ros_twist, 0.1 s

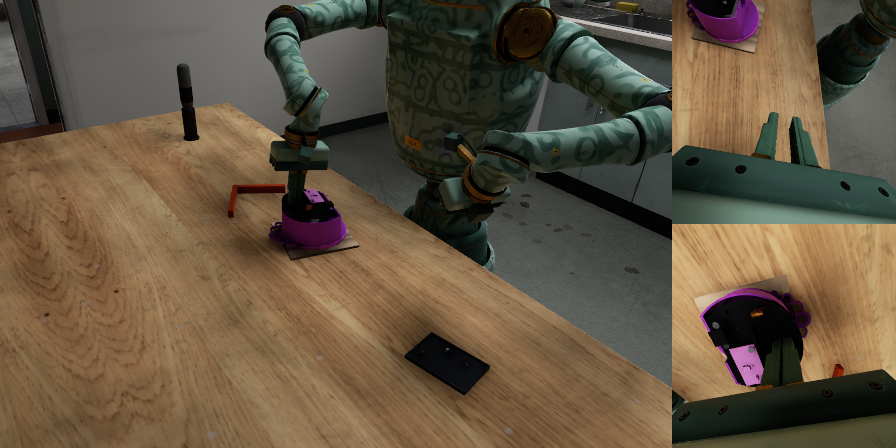R 519 38 102, 12 -3 -99, 96 -23 12, 1. L 377 340 155, -14 -55 -82, -97 25 0, 16. Base. Camera 1037 912 649, -50 -70 -52, -82 57 2

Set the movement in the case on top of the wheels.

right_twist: {linear: {x: -0.008, y: 0.007, z: -0.032}, angular: {x: 0.00, y: 0.00, z: 0.00}}
right_gripper: {position: 0.000}
left_twist: {linear: {x: 0.000, y: 0.000, z: 0.000}, angular: {x: 0.00, y: 0.00, z: 0.00}}
left_gripper: {position: 0.016}
cmd_vel: {linear: {x: 0.000, y: 0.000}, angular: {z: 0.00}}
